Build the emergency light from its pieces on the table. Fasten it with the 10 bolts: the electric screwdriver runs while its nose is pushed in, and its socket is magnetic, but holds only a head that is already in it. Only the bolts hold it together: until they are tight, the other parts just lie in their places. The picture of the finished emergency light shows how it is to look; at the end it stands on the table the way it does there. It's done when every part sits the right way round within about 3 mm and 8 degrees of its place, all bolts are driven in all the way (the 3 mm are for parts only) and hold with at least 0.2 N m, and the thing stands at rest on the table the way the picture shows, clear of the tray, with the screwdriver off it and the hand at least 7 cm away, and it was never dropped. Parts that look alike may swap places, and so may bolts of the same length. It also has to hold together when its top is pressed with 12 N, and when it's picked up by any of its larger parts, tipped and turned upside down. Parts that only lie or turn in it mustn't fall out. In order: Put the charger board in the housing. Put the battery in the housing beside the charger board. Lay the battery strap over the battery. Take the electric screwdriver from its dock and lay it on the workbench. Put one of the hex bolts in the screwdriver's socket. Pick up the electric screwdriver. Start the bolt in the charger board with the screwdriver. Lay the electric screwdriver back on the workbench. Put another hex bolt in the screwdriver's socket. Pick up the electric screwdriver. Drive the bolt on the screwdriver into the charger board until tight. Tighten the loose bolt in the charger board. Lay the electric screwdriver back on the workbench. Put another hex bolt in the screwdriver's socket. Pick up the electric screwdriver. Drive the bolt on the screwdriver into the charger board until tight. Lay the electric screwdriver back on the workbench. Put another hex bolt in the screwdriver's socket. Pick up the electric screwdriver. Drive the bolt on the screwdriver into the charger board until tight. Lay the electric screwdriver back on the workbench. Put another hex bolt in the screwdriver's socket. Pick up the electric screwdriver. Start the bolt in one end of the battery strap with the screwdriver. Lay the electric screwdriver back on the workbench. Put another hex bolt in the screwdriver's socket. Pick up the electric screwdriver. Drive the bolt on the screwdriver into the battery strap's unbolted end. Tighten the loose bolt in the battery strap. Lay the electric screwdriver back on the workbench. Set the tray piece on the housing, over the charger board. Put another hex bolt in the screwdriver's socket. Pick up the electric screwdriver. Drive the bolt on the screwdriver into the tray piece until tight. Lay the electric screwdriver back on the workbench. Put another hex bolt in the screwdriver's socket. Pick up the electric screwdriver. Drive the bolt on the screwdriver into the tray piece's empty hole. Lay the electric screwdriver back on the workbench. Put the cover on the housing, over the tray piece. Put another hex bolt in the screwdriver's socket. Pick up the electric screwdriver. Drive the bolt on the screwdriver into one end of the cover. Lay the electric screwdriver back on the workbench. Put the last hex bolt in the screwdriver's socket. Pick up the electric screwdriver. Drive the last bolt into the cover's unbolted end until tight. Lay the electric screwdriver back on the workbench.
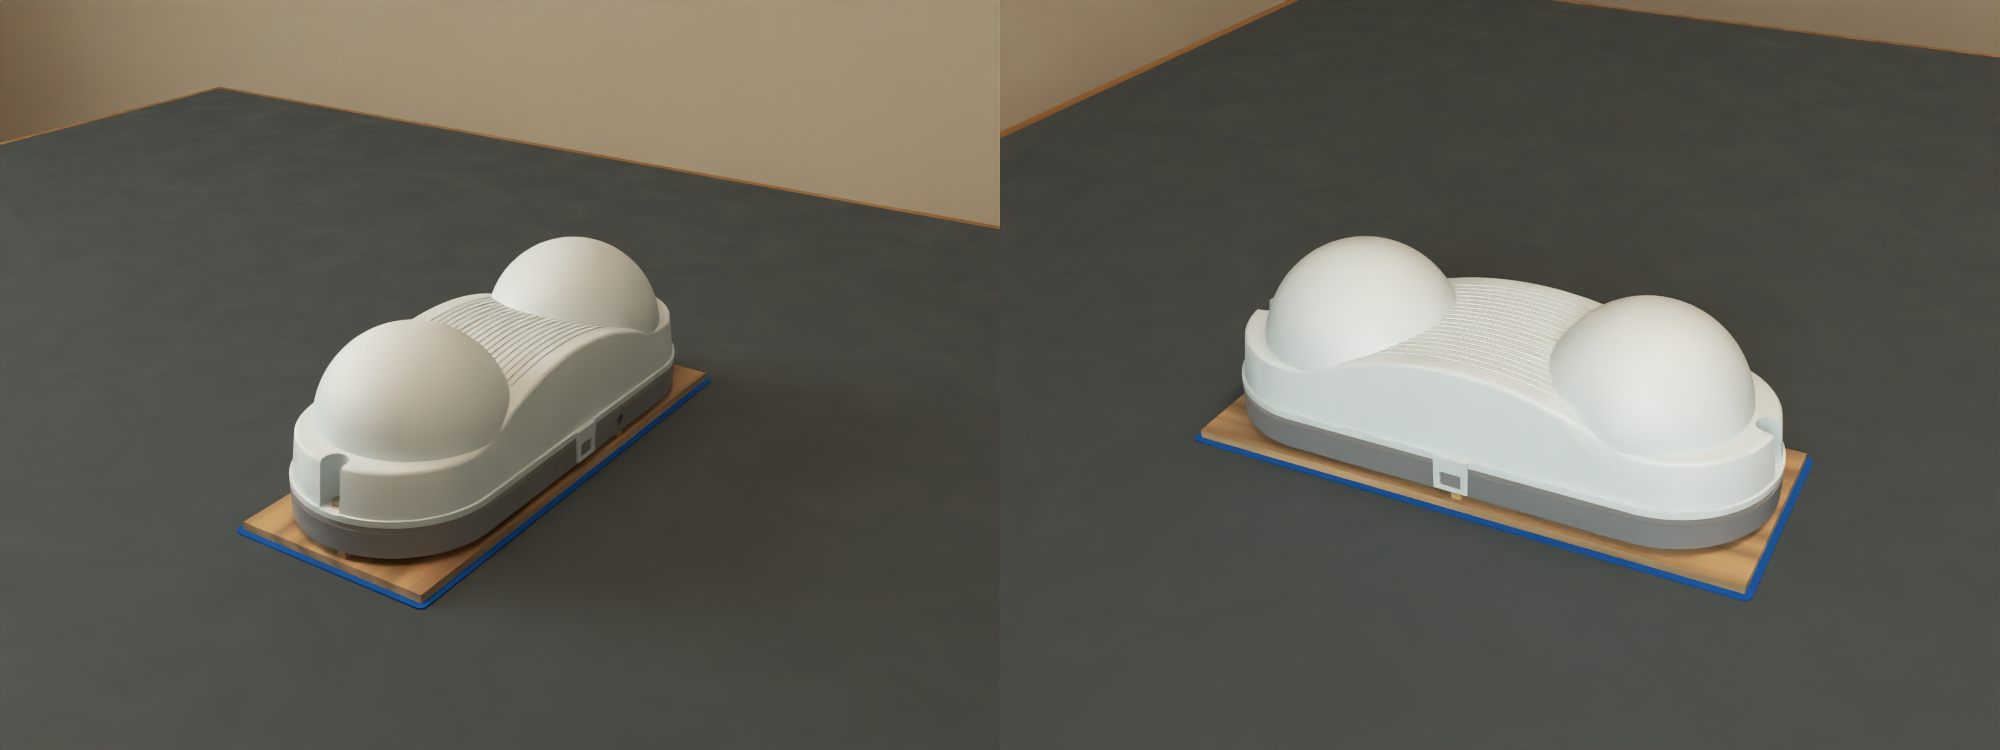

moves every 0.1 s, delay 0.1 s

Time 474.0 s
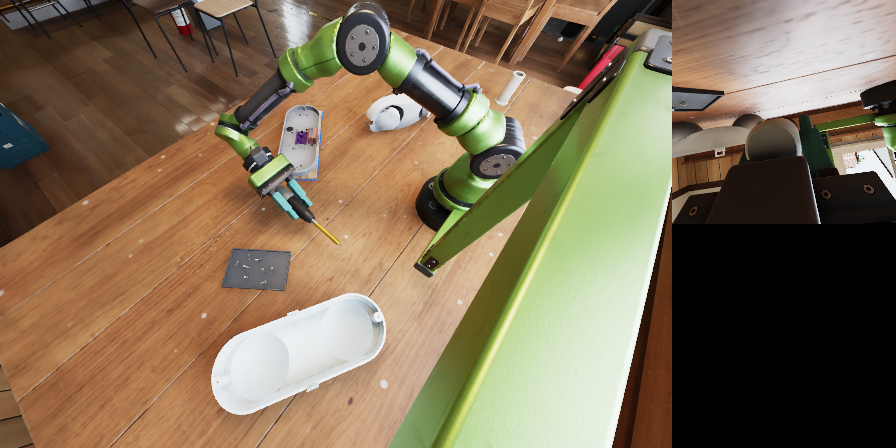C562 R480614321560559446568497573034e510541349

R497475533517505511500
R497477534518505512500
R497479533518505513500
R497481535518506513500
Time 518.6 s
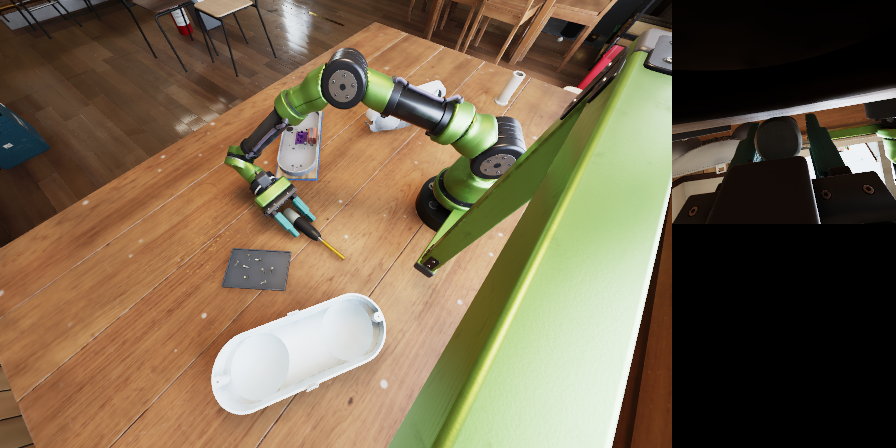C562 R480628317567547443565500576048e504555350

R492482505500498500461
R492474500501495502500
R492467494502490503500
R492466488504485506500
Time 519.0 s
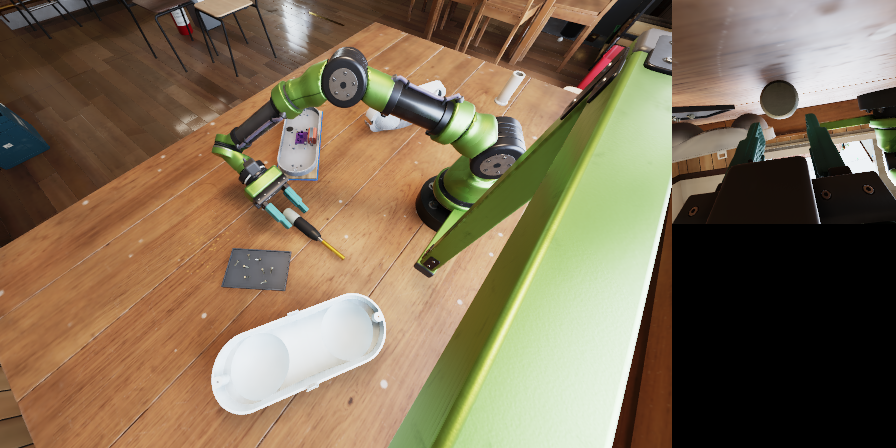C562 R476620319569548446562501579045e504554349

R490469484506482510500
R487477483507481516500
R486486482508481521500
R485494482509484525500
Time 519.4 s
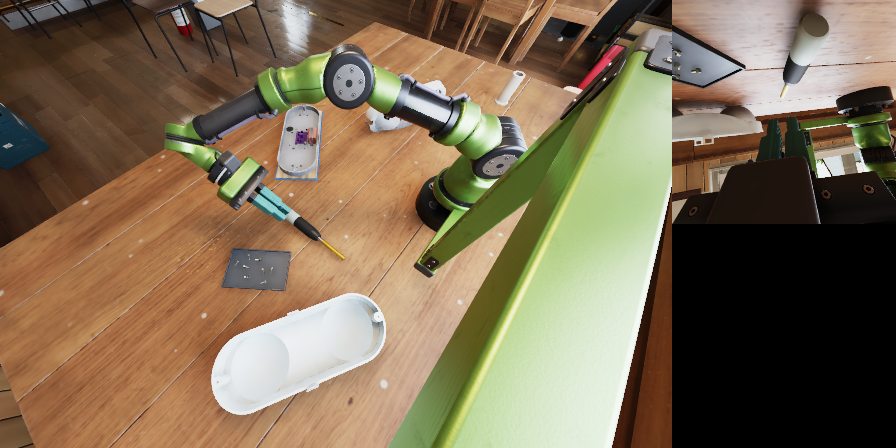C562 R471607312571563469539501592009e505548340

R484499483508488528500
R483502485507491530500
R483504486506494531500
R483507487506495532500
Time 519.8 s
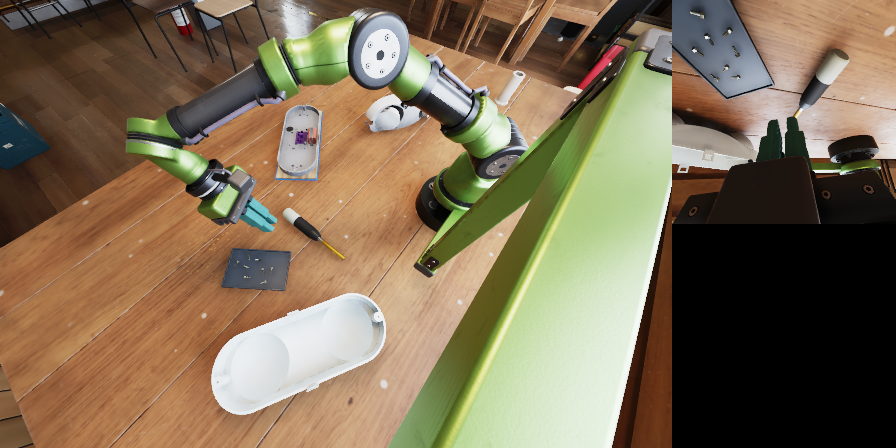C562 R464606305543590491519500598009e512534331

R483509489505496532500
R483511489504497531500
R485513490504498529500
R488515492503499524500
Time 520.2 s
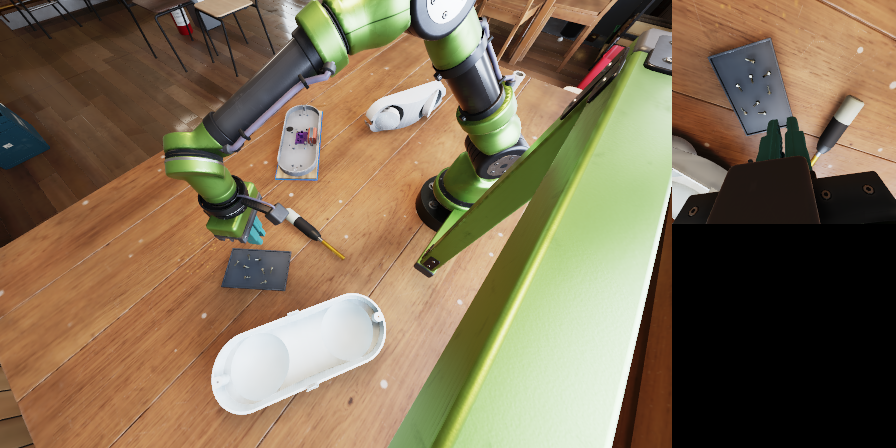C562 R457610300497600500513500599009e524521329

R491517494502499518500
R494518495501500513500
R496517497500500509500
R498514498500500505500
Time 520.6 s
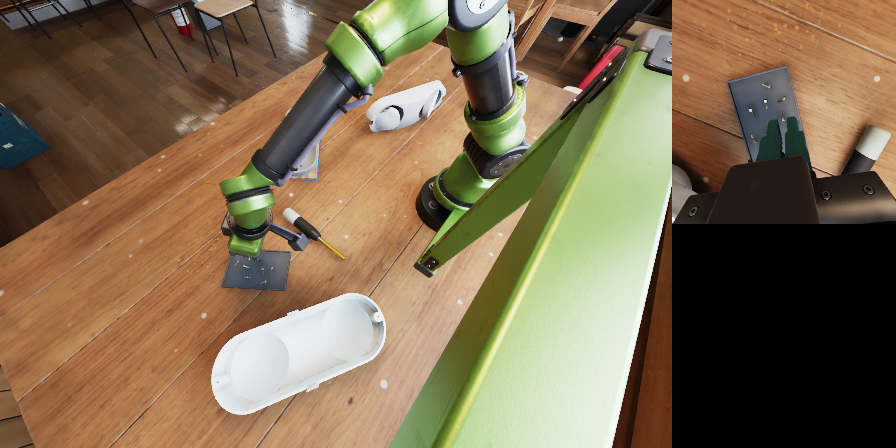C562 R453617297468595504513500599009e528518324

R498510498501500503500
hold
R499502500
hold
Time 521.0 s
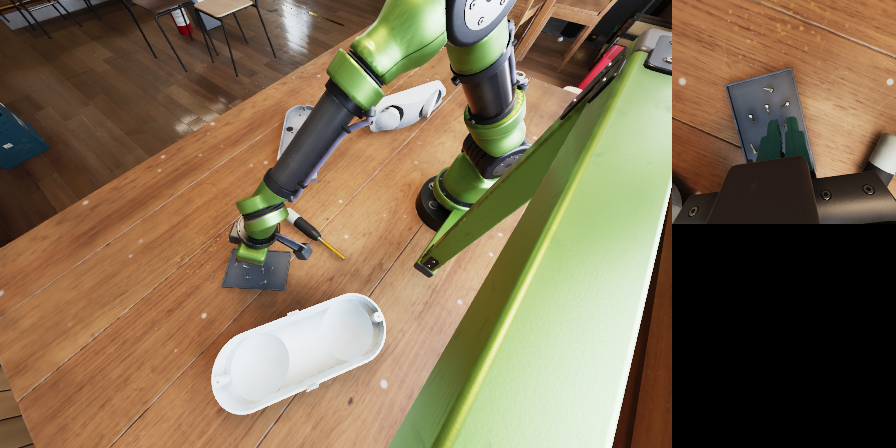C562 R453622296463593505512500599009e527519321

hold
hold
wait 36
R499504500
R497508500500499500500
